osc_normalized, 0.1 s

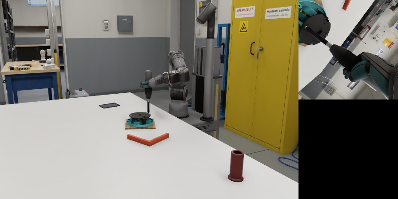R 435 261 196, 46 -86 -21, 88 47 -1, 0, tips 14 38 101, 17 42 103, 4 31 101. Base. Camera 971 1521 448, -41 -88 -23, -91 42 -1

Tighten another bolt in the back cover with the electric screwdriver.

[-0.002, 0.001, -0.007, 0.000, 0.000, 0.000, 1.00, 0.000, 0.000, 0.000, 0.000, 0.000, 0.000, 0.000, 0.000, 0.000, 0.000, 0.000, 0.000]
